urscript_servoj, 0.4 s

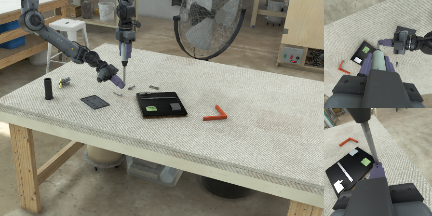R joints 19 17 -91 71 46 -24 46, 447 -8 916, 85 27 -46, 31 -95 0, 2. L joints 86 5 -114 82 -65 0 78, 461 0 1082, 0 0 -100, -100 0 0, 35. Torso joints 681. Base. Camera 1841 -1016 1663, -65 61 -45, 66 75 6
servoj([0.3348, 0.3028, -1.5898, 1.2336, 0.8042, -0.4234, 0.7983]) # right
rq_move(251) # right
servoj([1.4998, 0.0825, -1.9945, 1.4255, -1.1371, -0.0064, 1.3547]) # left
rq_move(159) # left
set_torso([0.681])
set_base([0.000, 0.000, 0.0000])

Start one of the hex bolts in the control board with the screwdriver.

servoj([0.3288, 0.2957, -1.5903, 1.2163, 0.8109, -0.4085, 0.8010]) # right
rq_move(255) # right
servoj([1.4987, 0.0824, -1.9967, 1.4279, -1.1332, -0.0158, 1.3569]) # left
rq_move(254) # left
